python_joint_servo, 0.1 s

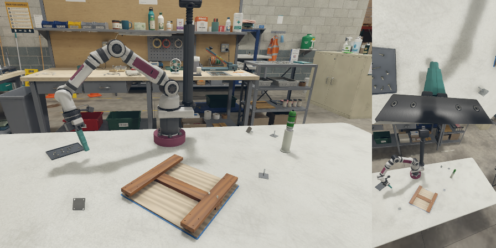R joints 71 47 88 -7 67 -46, 173 -375 820, 9 25 -96, 76 60 23, 0. Camera 1093 -66 1278, -92 13 -36, 13 99 2
arm.servo_j([1.236, 0.826, 1.531, -0.124, 1.176, -0.799])
arm.gripper.move(0.000)

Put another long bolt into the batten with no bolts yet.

arm.servo_j([1.298, 0.838, 1.502, -0.183, 1.074, -0.862])
